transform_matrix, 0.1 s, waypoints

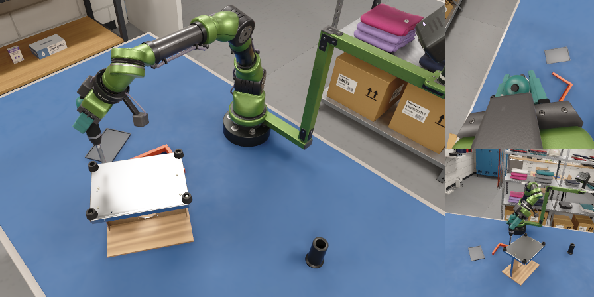R 524 -25 359, 31 -54 -78, -86 -51 1, 36. Camera 738 624 913, -49 -49 -72, -72 70 1
matrix: 0.401 -0.862 0.311 0.524 -0.673 -0.507 -0.538 -0.025 0.621 0.007 -0.783 0.359; gripper: 0.036

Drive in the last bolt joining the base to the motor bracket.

matrix: 0.254 -0.947 0.194 0.476 -0.742 -0.320 -0.590 0.032 0.621 0.006 -0.784 0.361; gripper: 0.000
